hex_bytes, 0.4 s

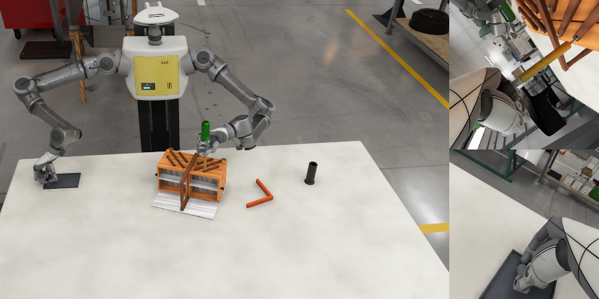R -717 1323 1457, 14 97 -18, -96 9 -25, 0, tips 18 41 121, 19 60 123, 7 47 76, -11 44 67. L -41 1046 1337, -30 8 -95, 94 -11 -31, 0, tips 23 -65 115, 22 -42 71, 6 -40 72, -10 -39 64. Base. Camera 1333, 3 60 80, 100 -5 0

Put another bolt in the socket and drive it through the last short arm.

7FA804815800800800FFF8047F081080280D80C8027F482C8007F88318087EB7FD800800800FFF800800800800800800800800800800800800800800800
